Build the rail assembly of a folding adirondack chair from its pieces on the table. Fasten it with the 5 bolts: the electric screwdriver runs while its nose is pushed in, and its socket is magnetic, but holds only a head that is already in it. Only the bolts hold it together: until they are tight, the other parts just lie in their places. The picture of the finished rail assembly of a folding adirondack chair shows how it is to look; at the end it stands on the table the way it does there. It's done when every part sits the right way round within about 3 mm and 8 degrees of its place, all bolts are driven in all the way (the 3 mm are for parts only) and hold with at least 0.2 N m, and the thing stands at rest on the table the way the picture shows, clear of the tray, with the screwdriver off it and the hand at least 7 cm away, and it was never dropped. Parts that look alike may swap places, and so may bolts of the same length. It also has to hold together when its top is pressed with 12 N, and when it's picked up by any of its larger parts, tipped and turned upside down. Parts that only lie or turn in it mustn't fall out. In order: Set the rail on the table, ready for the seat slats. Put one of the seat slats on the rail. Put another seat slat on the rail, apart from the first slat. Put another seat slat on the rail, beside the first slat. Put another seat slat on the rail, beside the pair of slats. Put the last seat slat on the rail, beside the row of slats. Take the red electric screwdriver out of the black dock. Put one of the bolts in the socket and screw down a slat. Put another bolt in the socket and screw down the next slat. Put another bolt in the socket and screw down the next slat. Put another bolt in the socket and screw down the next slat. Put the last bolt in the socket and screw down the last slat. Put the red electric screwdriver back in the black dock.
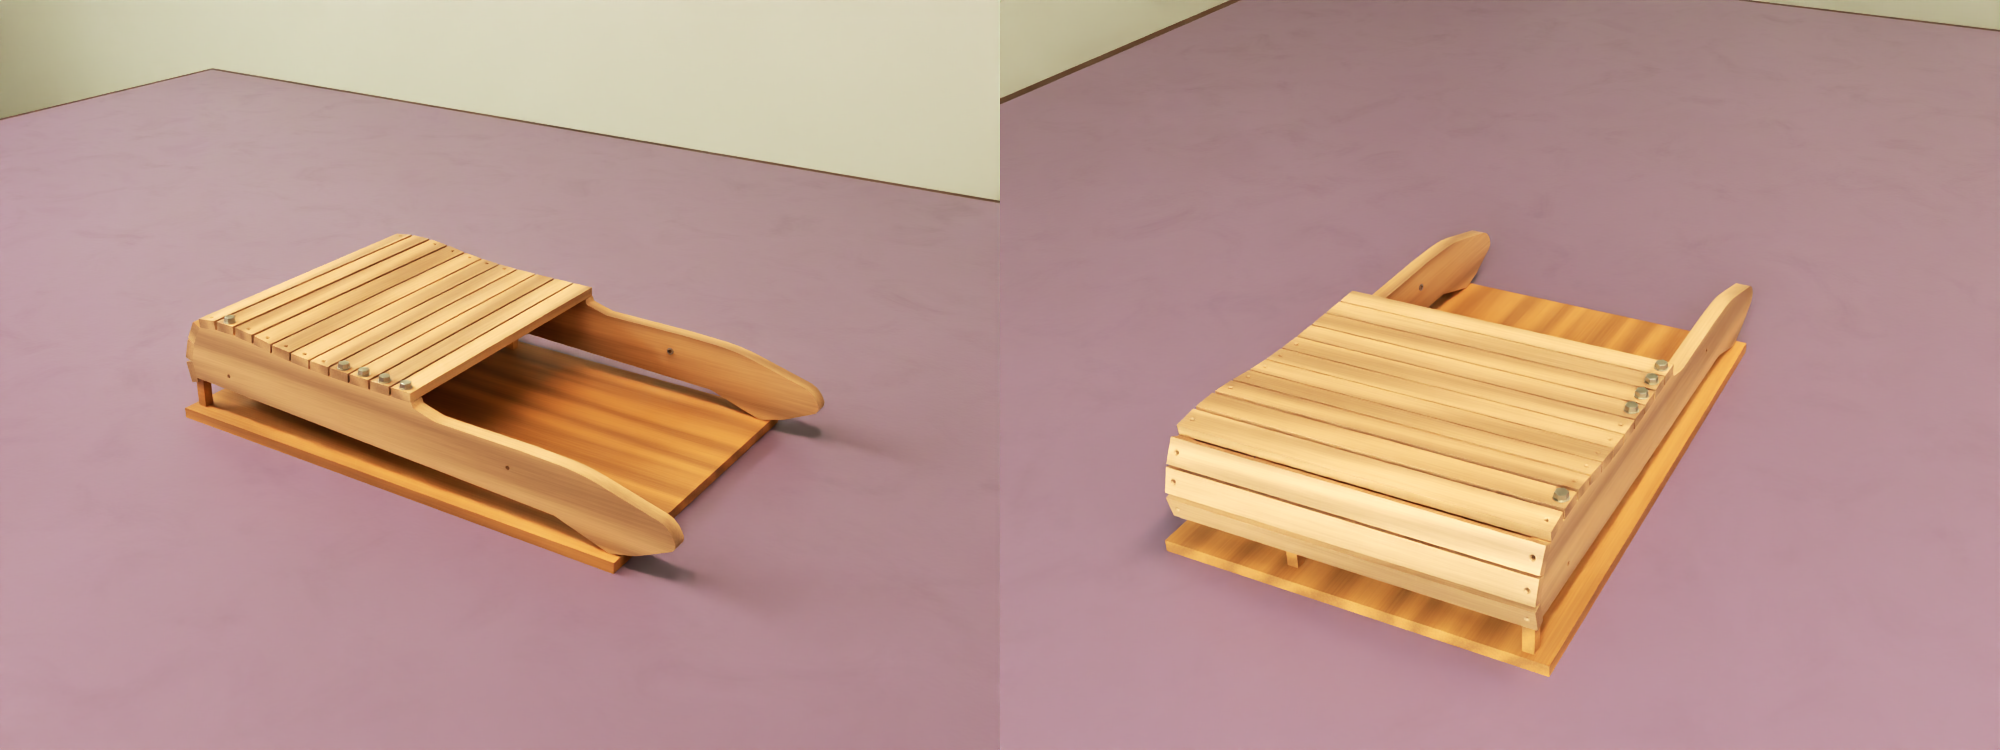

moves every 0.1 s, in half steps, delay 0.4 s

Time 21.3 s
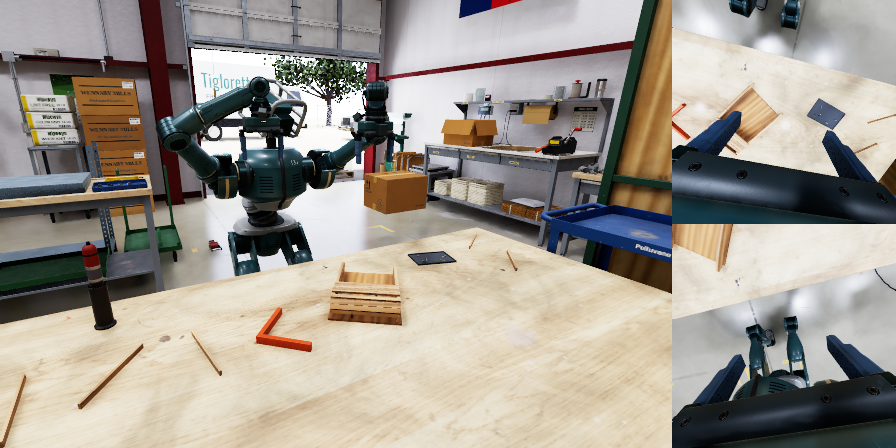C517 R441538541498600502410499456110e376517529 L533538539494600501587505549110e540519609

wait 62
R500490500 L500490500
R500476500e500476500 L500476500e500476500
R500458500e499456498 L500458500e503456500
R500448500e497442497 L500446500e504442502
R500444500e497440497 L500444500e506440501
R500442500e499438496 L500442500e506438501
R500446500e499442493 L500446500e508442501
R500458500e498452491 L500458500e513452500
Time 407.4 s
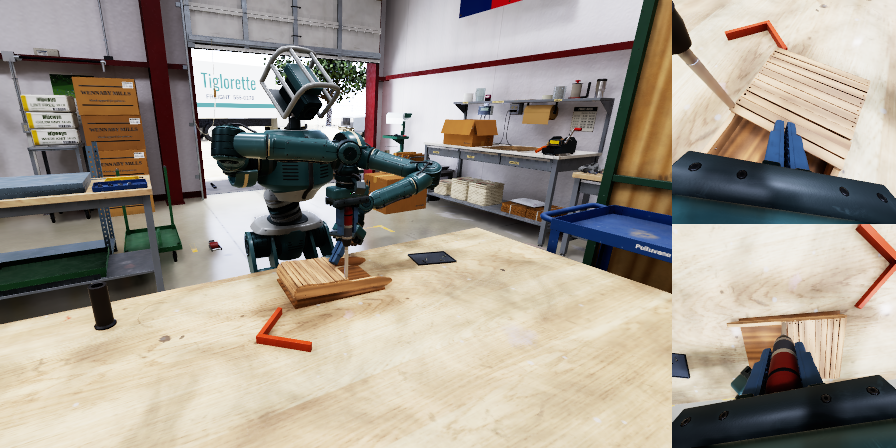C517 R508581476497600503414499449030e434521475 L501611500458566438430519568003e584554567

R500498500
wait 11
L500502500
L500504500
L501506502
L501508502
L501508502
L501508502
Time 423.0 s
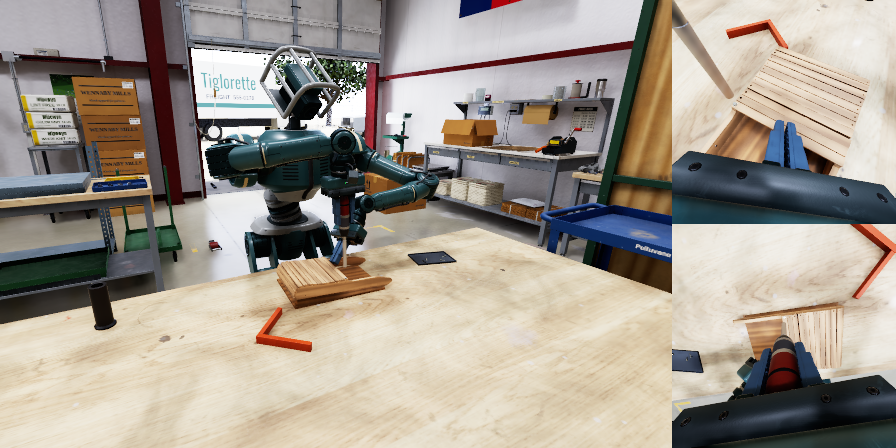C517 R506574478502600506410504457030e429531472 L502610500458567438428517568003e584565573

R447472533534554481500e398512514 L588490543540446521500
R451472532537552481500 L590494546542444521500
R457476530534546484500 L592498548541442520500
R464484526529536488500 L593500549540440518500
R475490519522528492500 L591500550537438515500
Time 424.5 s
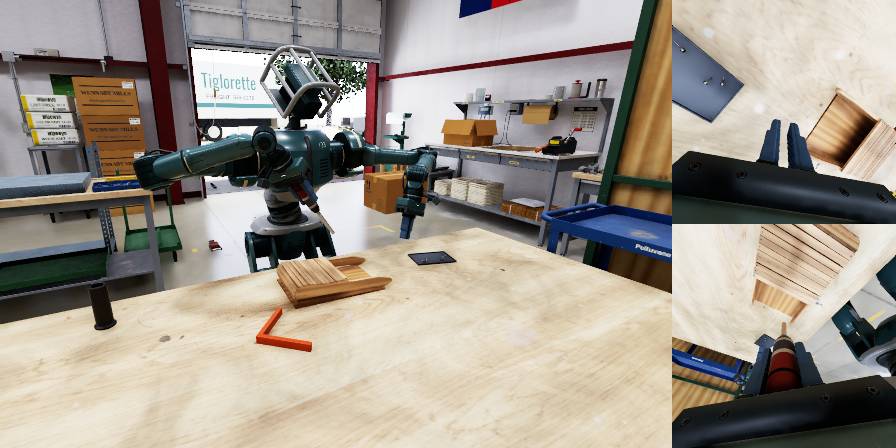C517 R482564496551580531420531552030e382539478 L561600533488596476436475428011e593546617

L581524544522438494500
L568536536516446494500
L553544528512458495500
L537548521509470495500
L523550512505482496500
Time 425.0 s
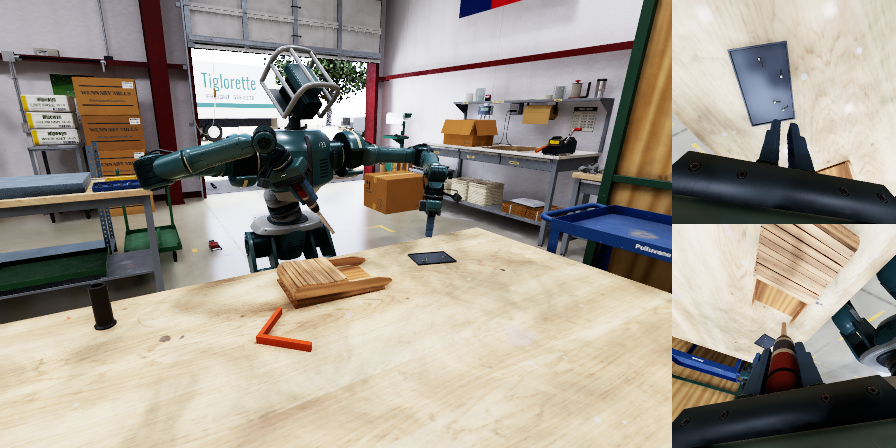C517 R482564496551580531420531552030e383539478 L583603545498600494491494401011e591544624

L510546505
L501538502
L500526500500500500500
L500514500
L500506500
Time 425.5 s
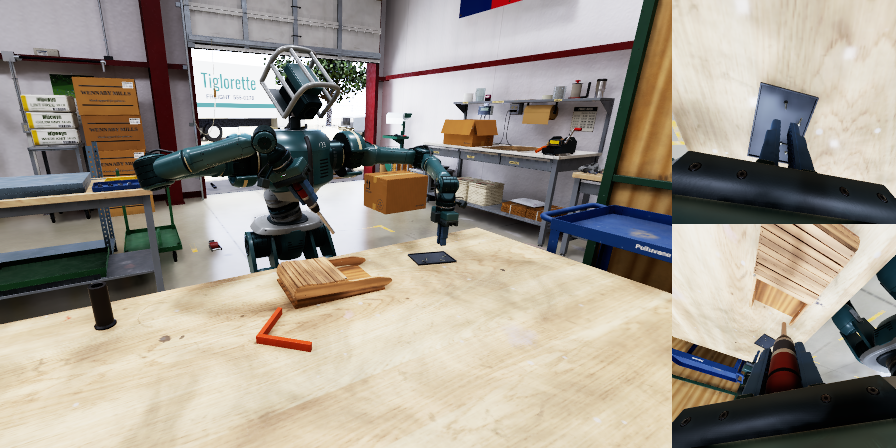C517 R482564496551580531420531552030e383539478 L596614551502600505526504404011e591545624

hold
hold
hold
hold
hold
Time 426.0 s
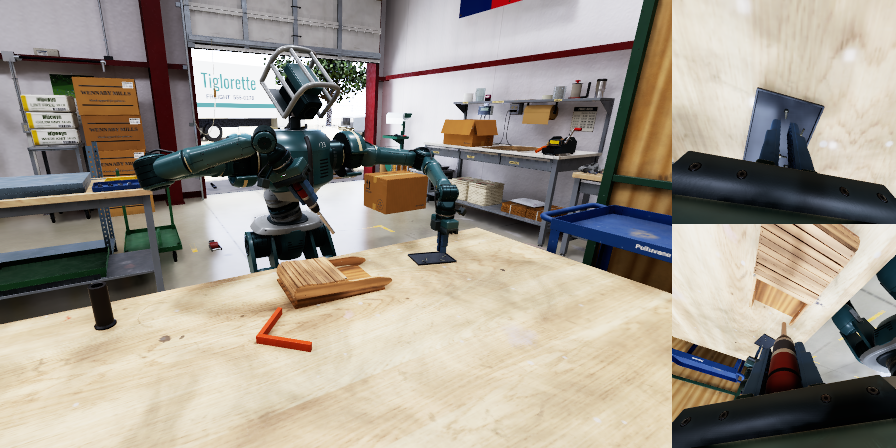C517 R482564496551580531420531552030e383539478 L596620551502600505527504404011e591547623

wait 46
L500500500500500500503
L500500500500496500500
L502502499502492499497
L504506499502488499500
L504508499500484500500
L504510502500482500500
L503510500500482500500
L503510500500488500500
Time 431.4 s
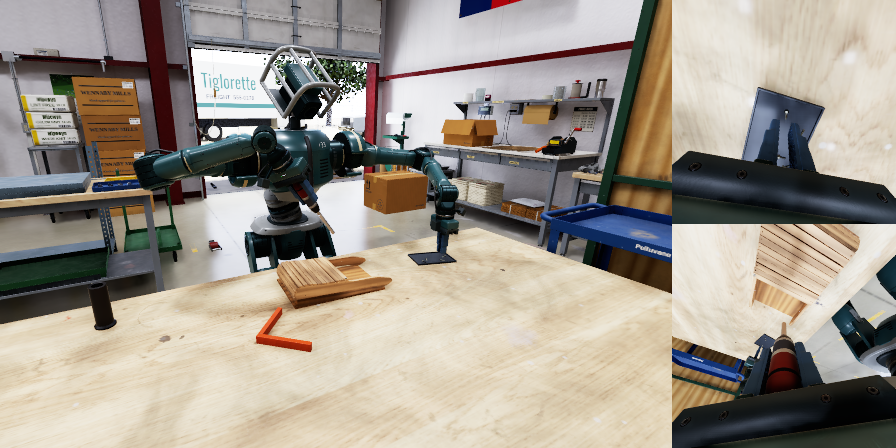C517 R482564496551580531420531552030e383539478 L596621551502600505530505405010e591547623

L502510499500494500500
L502510499
L500510500
L500508500
L500508500
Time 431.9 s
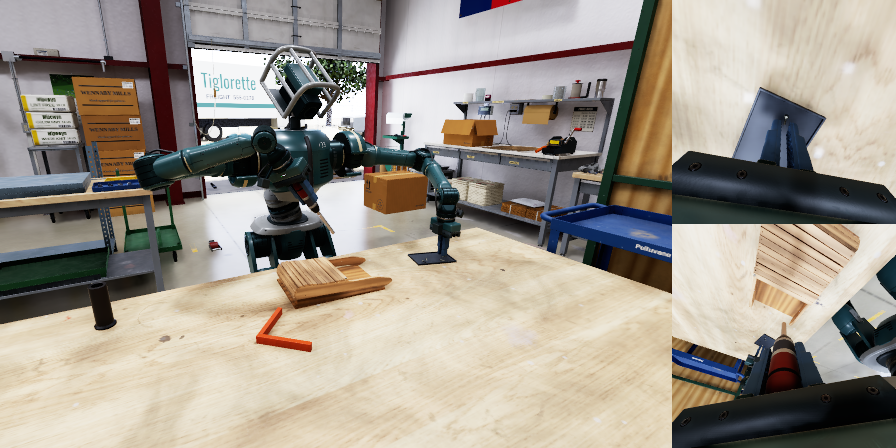C517 R482564496551580531420531552030e383539478 L597623550501600506543505410009e591548622

L500506500
L501506502e500494497
L500500500
hold
hold
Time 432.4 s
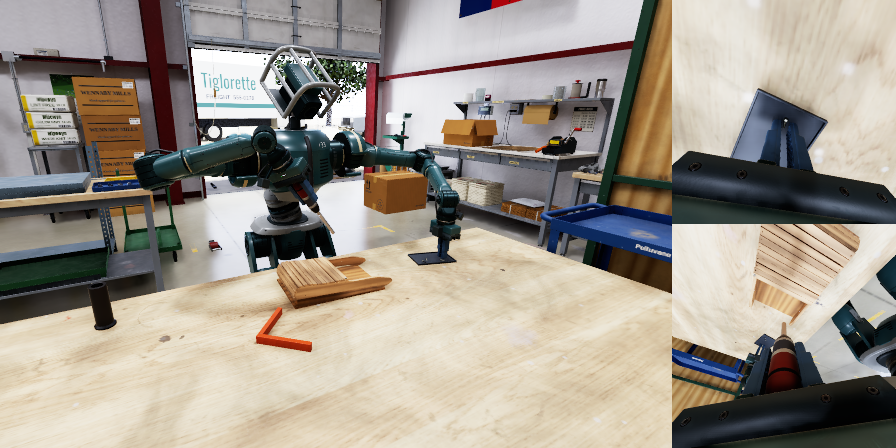C517 R482564496551580531420531552030e383539478 L597626550501600506543505410009e592549621

L500500500
hold
hold
hold
hold
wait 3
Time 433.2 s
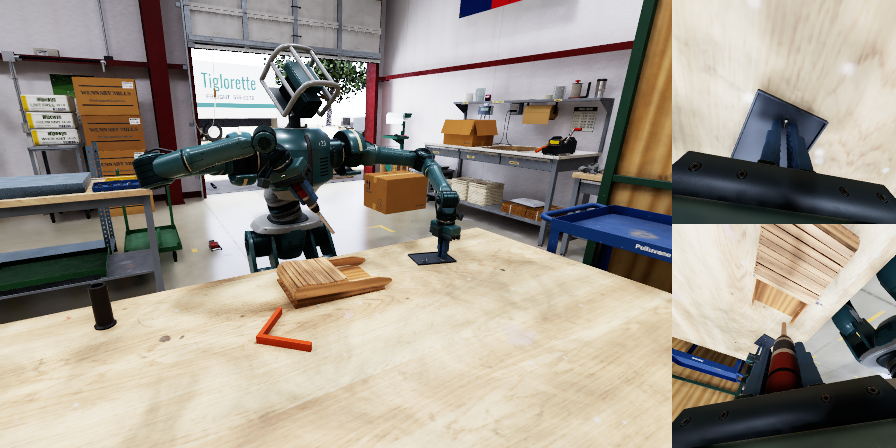C517 R482564496551580531420531552030e382538478 L597626550501600506543505410009e592548621

hold
hold
hold
hold
hold
hold
hold
hold
L500500500500500500491
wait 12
L500498500
L500492500
L500484500
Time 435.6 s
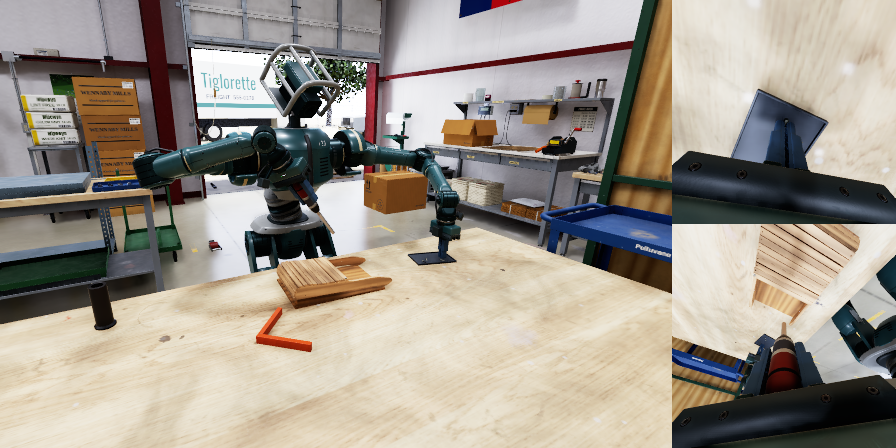C517 R482564496551580531420531552030e382538478 L597626550501600506543505410002e592548621

L500470500
L498458501
L494446500500504500500
L488438495498510501500
L477438488497522505500
L466444485494534508500
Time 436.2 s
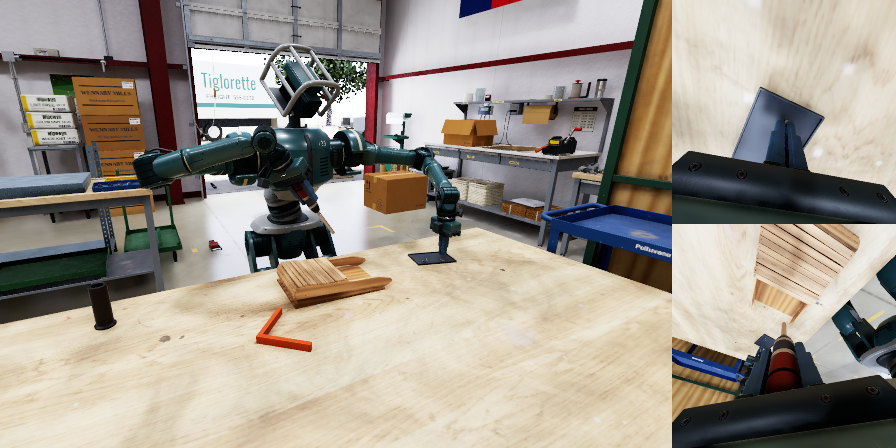C517 R482564496551580531420531552030e382538478 L597622550501600506543505410002e591547622

L450456479492548509500
L438464474488560510500
L428476469486566512500
L426482466484570512500
L424488468481572511500
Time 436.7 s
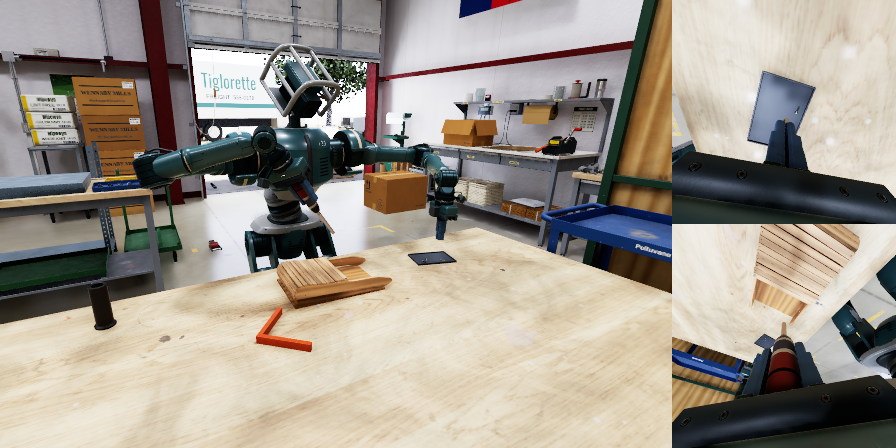C517 R482564496551580531420531552030e382538478 L591606548499600502525502403002e591544624

L424492468479572510500
L423494469475572508500
L423496466474570507500
L423496466471570506500e505504475
L422496465470570505500
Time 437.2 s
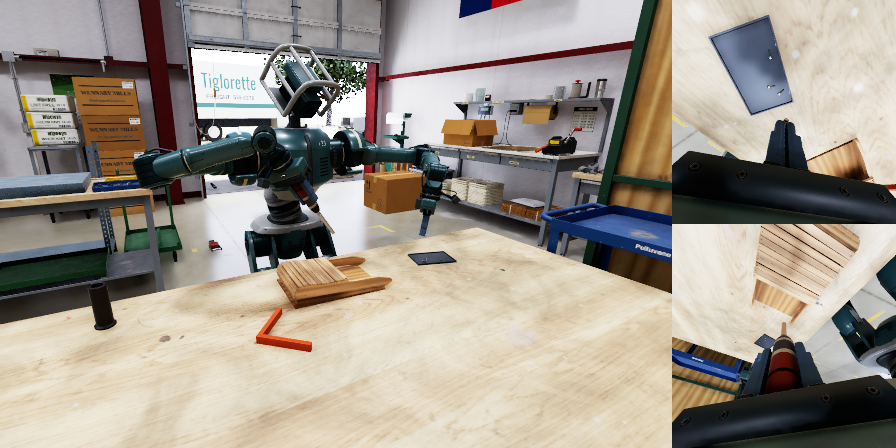C517 R482564496551580531420531552030e382538478 L573600542487599492464488407002e592544621

L423496466469568503500
L423496469466566503500
L424494468463566503500
L424492468462566502500
L423492466459564498500
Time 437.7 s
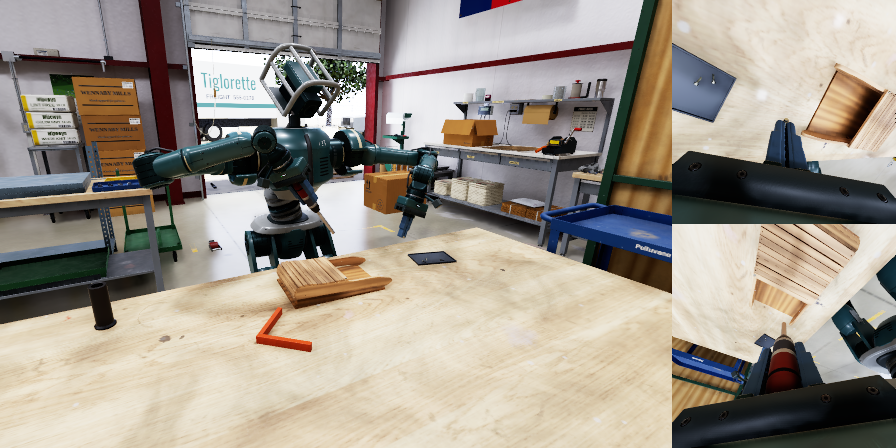C517 R482564496551580531420531552030e382538478 L554600534473594480418467452002e593546615

L426492466458562497500
L424492468458560497500
L424488468455560497500e496518456
L426488466452558497500
L427488468454554495500
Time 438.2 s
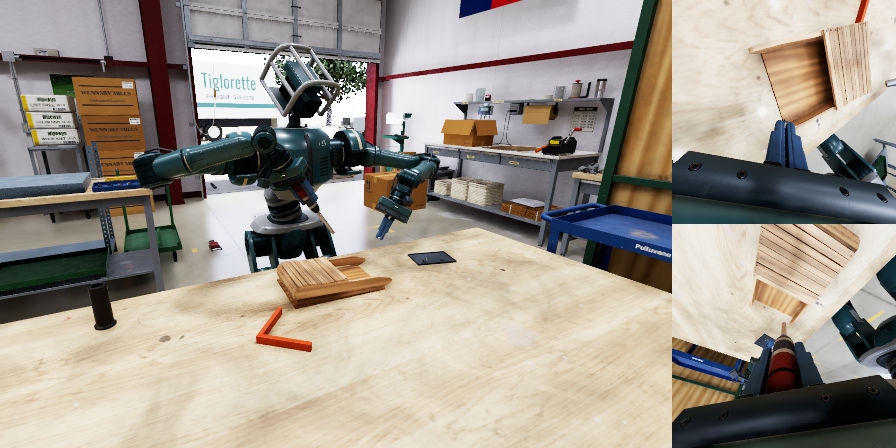C517 R482564496551580531420531552030e382538478 L536599525458586470409462518002e593552605

L431490470458548494500
L438492471464540495500
L451494477472528498500
L462496483480518499500
L477500488489510499500
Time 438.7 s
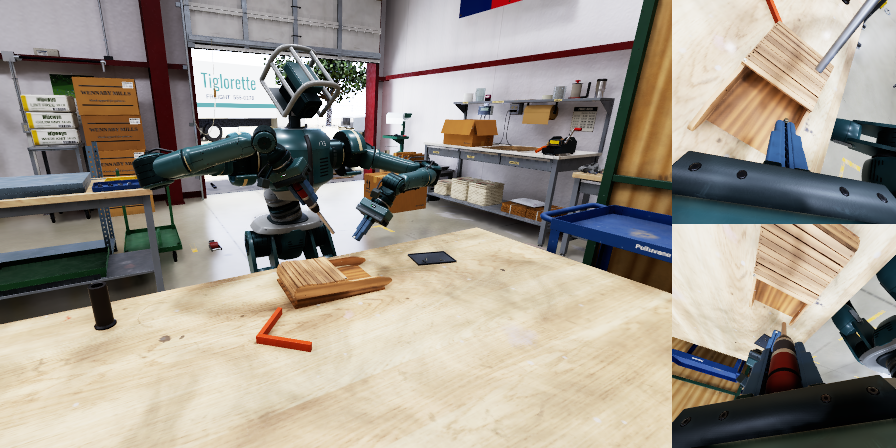C517 R482564496551580531420531552030e382538478 L517597516443574463433485572002e592557593

L486500493
L493500495
hold
L500500500
hold
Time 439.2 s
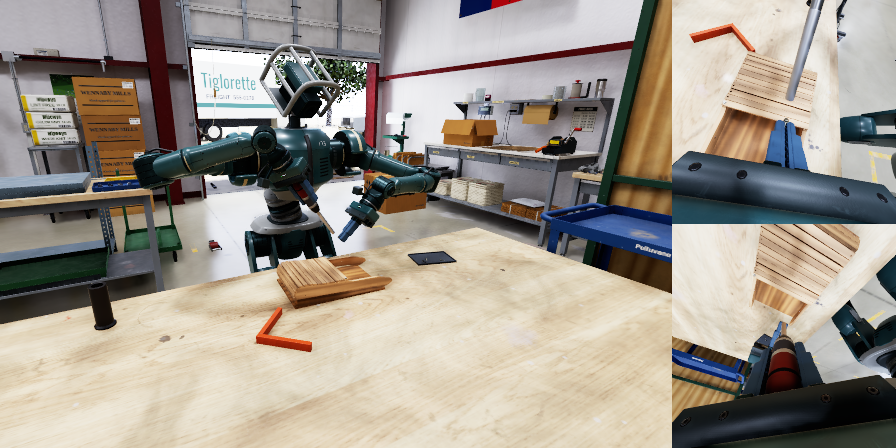C517 R482564496551580531420531552030e382538478 L507596510437567461448502586002e589562585

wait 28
R503502503
R511512509
R517520514e518516493
R512516511 Le502494499
Re506508498
L500496500499502498500
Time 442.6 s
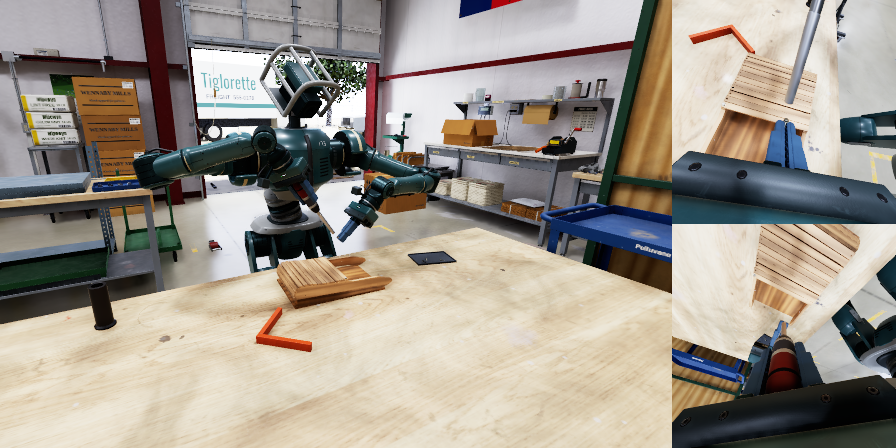C517 R482564496551580531420531552030e383538478 L507596510437567461448501586002e588562584

R500502500 L500504503
hold
hold
hold
hold
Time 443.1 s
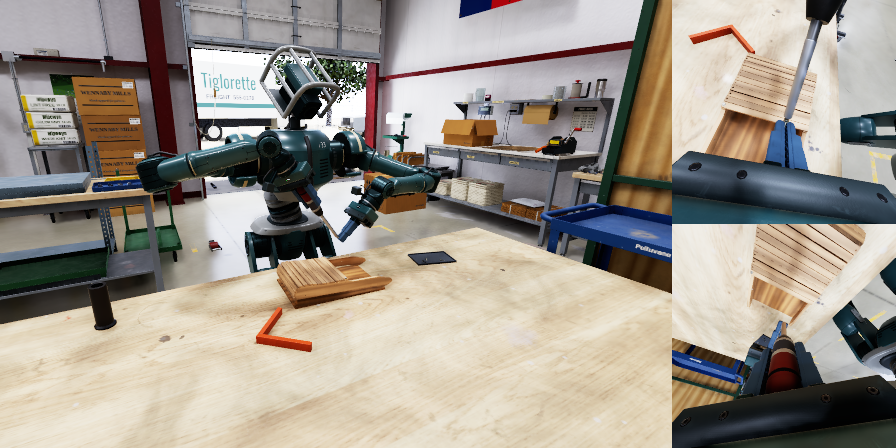C517 R484567498551580531420531552030e385540477 L507596510437567461448502586002e589562583

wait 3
R500500500
R501502502
hold
R503502503
R501502502
hold
R500500500
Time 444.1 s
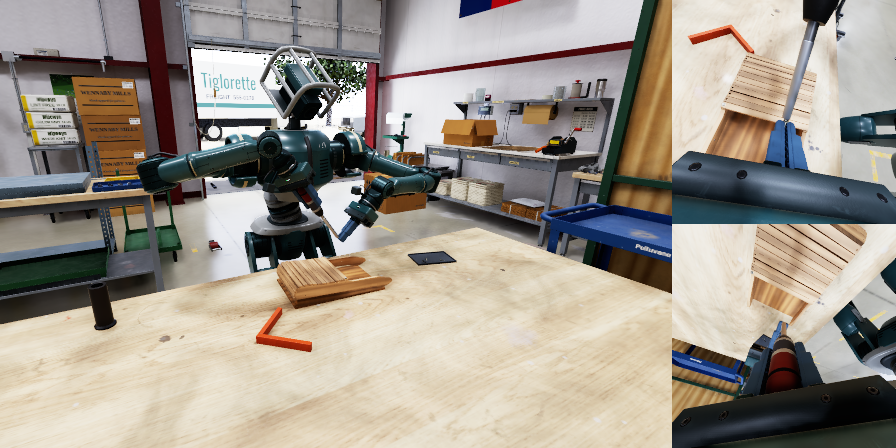C517 R484568498551580531420531552030e385540477 L507596510437568461449502586002e589562583

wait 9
R501500502
R501500504
hold
hold
R500500500
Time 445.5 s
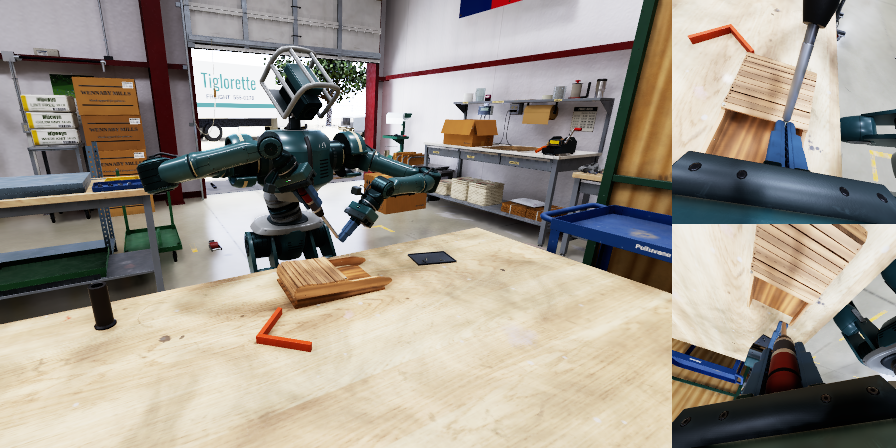C517 R485568498551580531420531552030e385541477 L507596510438568461449502586002e589562583

R500500497
hold
hold
hold
hold
hold
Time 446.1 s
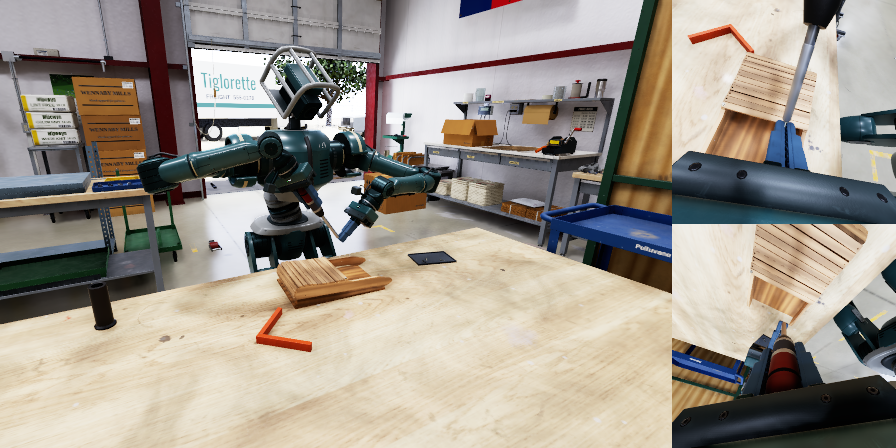C517 R485568498551580531420531552030e385541477 L507596510438568461449502586002e589562583

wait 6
R501502502496496498500
R501502502492488497500
R501502502481468490500
R501502502470450484500
R501502502460438479500
R500500500459432477500
R500500500456430477500
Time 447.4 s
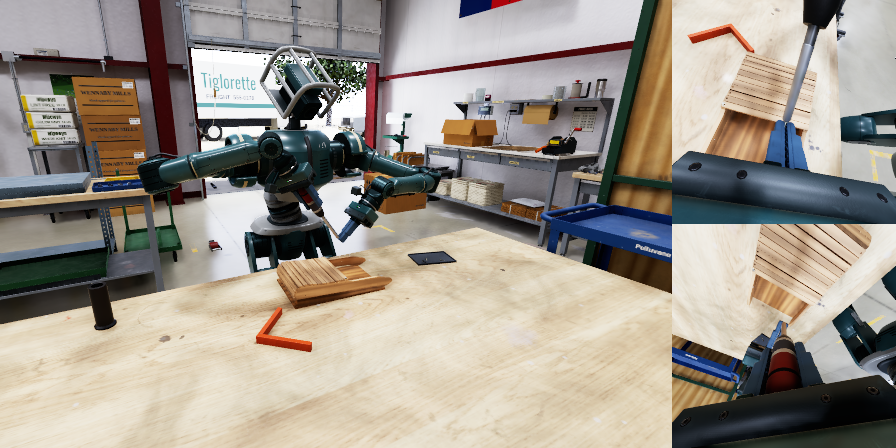C517 R485568498551581531418534545030e386541477 L507596510438568461449502586002e589562583

R500500500456430477500e504504499
R501500502455428476500
R501500502460436479500
R500500500481470490500
R500500500504506502500
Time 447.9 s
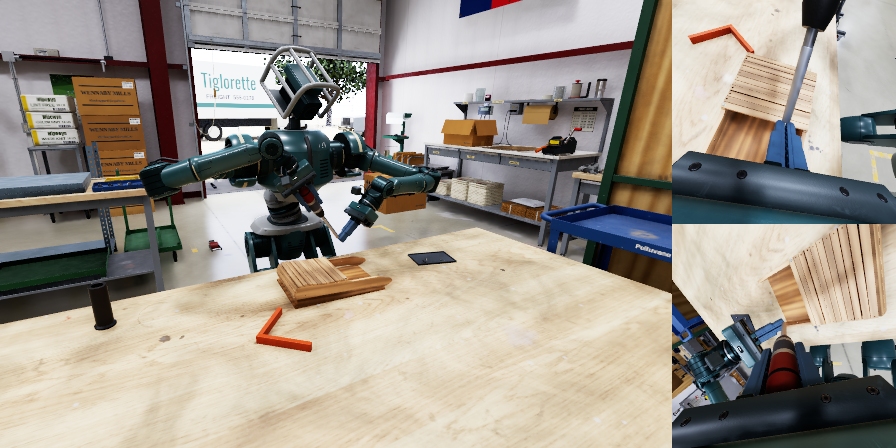C517 R486568498548582530419555479030e387544476 L507596510438568461449502586001e589562583

R500500500510514505500
hold
hold
R500500500500502500500
hold
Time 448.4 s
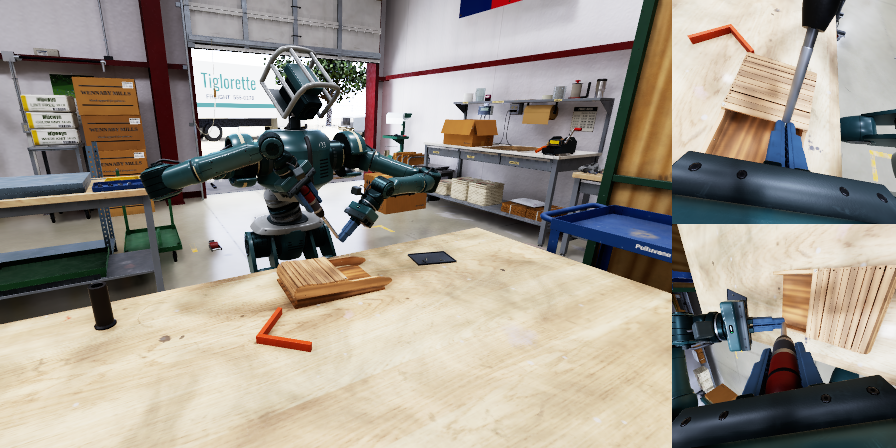C517 R487568498548583530435556448030e387545476 L507596510438568461449502586002e589562583

hold
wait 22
L500498500500500500514
L500500500500500500510
hold
hold
